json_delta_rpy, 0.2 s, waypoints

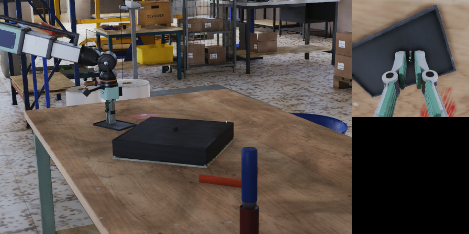R 608 -242 20, 0 1 -100, -7 100 1, 11. Base. Camera -26 -2357 583, 38 89 -25, 92 -40 -2

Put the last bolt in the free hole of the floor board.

{"arm": {"position": {"x": 0.0, "y": 0.1, "z": -1.7}}}
